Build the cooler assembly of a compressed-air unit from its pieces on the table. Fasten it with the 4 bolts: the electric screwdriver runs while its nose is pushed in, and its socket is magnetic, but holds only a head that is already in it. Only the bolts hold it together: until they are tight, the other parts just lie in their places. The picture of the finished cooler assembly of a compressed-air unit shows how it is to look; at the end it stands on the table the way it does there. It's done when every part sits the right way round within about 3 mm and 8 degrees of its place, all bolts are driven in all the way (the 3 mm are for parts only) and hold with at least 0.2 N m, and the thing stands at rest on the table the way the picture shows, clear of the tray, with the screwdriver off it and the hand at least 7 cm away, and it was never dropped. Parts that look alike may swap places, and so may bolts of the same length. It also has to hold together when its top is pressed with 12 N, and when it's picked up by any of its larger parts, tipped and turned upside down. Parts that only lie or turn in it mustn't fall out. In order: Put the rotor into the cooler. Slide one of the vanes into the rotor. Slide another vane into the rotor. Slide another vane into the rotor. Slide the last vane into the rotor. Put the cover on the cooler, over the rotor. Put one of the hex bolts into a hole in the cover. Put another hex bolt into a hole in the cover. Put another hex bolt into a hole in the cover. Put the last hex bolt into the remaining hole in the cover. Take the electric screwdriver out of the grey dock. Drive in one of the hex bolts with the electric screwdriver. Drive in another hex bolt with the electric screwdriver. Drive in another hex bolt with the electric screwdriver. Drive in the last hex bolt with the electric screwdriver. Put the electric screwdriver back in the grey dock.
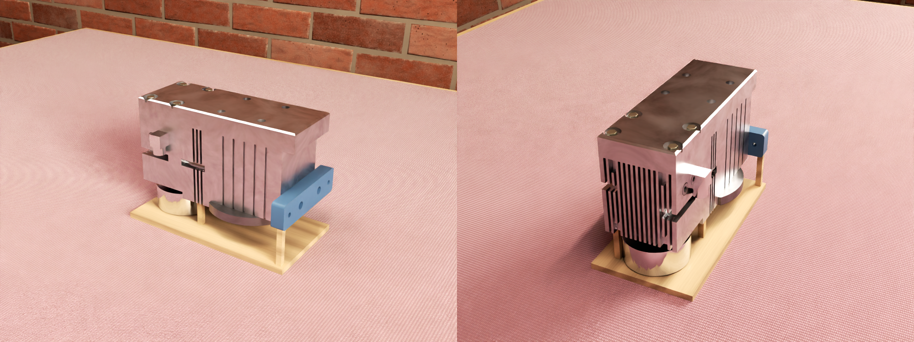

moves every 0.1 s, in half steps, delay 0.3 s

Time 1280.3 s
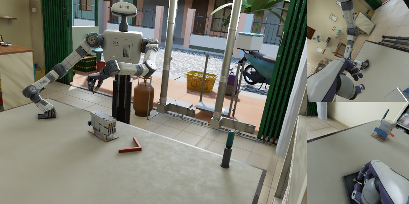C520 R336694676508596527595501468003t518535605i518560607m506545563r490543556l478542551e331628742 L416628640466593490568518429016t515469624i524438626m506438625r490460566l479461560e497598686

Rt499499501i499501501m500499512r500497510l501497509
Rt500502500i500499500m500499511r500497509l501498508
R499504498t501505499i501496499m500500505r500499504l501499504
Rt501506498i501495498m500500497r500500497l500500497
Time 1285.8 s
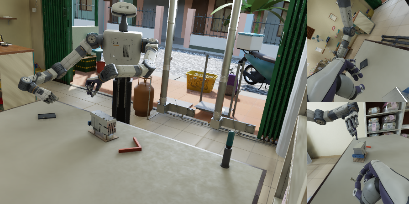C520 R355659665561565546569486429000t518540605i519555607m507544566r490542559l479541553e334627734 L414634639466593490568517429016t515469624i524438626m506438625r490460566l479461560e496596685

R591490457520522477500 L496508501e499494498
R592492459520522477500 L498508499
R590490460520522477500 L499504498
R590490458521522475500 L498504501e503494497
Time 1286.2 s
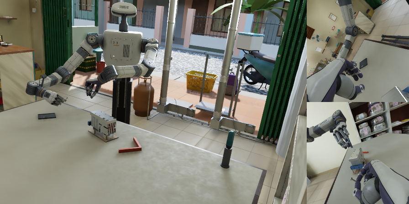C520 R374655656577546544555487418000t518540605i519555607m507544566r490542559l479541553e343633732 L413636640466593490568518429016t515469624i524438626m506438625r490460566l479461560e495596685

R590488458521522475500e546528500 L500502500
R586490461520522477500
R577492466519520481500
R567496473516518483500
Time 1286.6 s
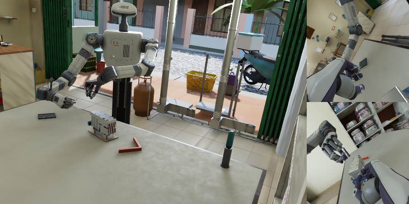C520 R393652647589525537540492409000t518540605i519555607m507544566r490542559l479541553e353640731 L413637639466593490568517429016t515469624i524438626m506438625r490460566l479461560e496594685

R549496481511512488500
R531498486508508491500
R514498491
hold
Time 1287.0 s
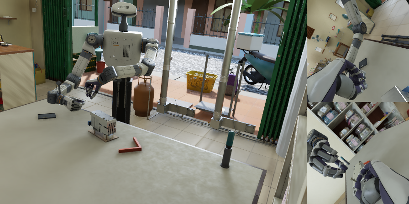C520 R406650641595511529529498404000t518540605i519555607m507544566r490542559l479541553e360643731 L413637639466593490568518429016t515469624i524438626m506438625r490460566l479461560e496594685

hold
hold
hold
hold
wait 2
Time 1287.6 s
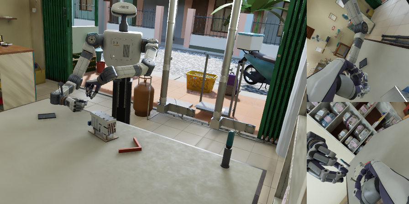C520 R409650640596508527527500404000t518540605i519555607m507544566r490542559l479541553e363644731 L413637639466593490568518429016t515469624i524438626m506438625r490460566l479461560e496594685

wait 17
Rt501502499
hold
hold
hold
hold
hold
hold
hold
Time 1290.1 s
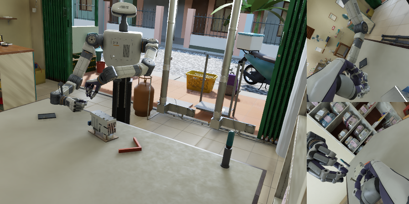C520 R409650640596508527527500404000t519540605i519554607m507544566r490542559l479541553e362644731 L413637639466593490568518429016t515469624i524438626m506438625r490460566l479461560e496594685

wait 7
L498506501502500499500
L496512501504500501500
L492520500505500503500e485496500
L489524499505500503500
L491526499505500503500e479494500
L490524501
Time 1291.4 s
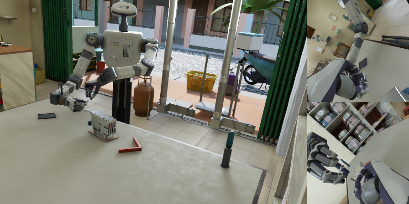C520 R409650640596508527527500404000t519540605i519554607m507544566r490542559l479541553e362644731 L412639640465593492568519429016t515469624i524438626m506438625r490460566l479461560e495594685

L493518498
L496512499
hold
L500502500
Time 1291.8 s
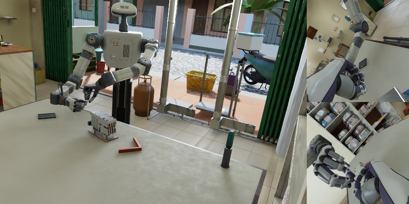C520 R409650640596508527527500404000t519540605i519554607m507544566r490542559l479541553e362644731 L410644639464593495568522430016t515469624i524438626m506438625r490460566l479461560e490594685

Lt500495500i500506500m500505500
hold
Lt500495500i500506500m500505500
Lt500498499i499502499m500501499
Rt500502499 Lt500499499i499502499m500501499r500500499l500500499
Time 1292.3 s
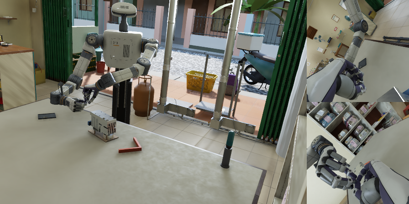C520 R409650640596508527527500404000t519540605i519554607m507544566r490542559l479541553e362644731 L410645639464593495568522430011t515466625i524440626m506440625r490460566l479461560e489594685

Lt500499500
Li500501500r500500499
Lr500500499
Lm500500501
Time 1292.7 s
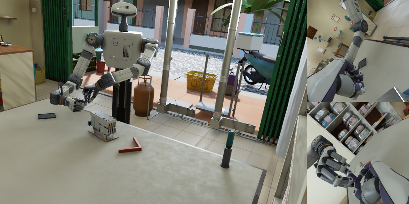C520 R409650640596508527527500404000t519540605i519554607m507544566r490542559l479541553e362644731 L410645639464593495568522430004t516463624i523445625m506443624r490460566l478461559e489594685

hold
hold
Li500499500m500501500r500500502l500500501
hold
Lm500501500
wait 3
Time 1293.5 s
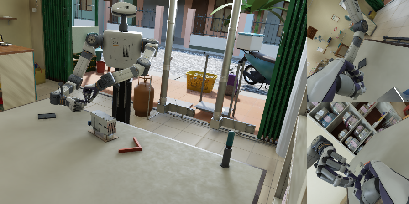C520 R409650640596508527527500404000t519540605i519555607m507544566r490542559l479541553e362644731 L410645639464593495568522430003t515462624i523445625m506444625r490460566l478461560e489594685

hold
hold
hold
hold
hold
hold
Ri500498499
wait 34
Rt500501500
Ri500499500
Rt500499500i500501500
